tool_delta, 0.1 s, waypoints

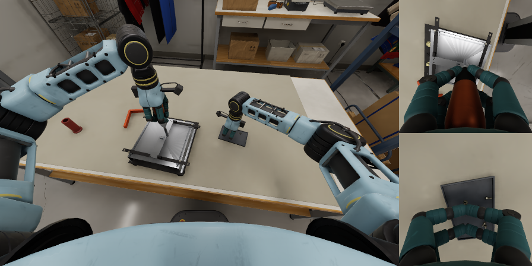R 163 590 404, 1 100 -1, 50 0 87, 0, tips 19 -4 108, 19 5 108, -19 5 108, -19 -5 108. L -136 349 308, 1 100 -2, 0 -2 -100, 8, tips 21 11 129, 19 -13 130, -19 -3 129, -19 6 130. Base. Head 0 55. Camera 616, 0 82 57, 100 0 0

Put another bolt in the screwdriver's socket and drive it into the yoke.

R499498492500500500500t500506496i500492493m500491493r500510493 L499499498500500500492t497484491i500529482m500527480r500470479 B500500500 E497500
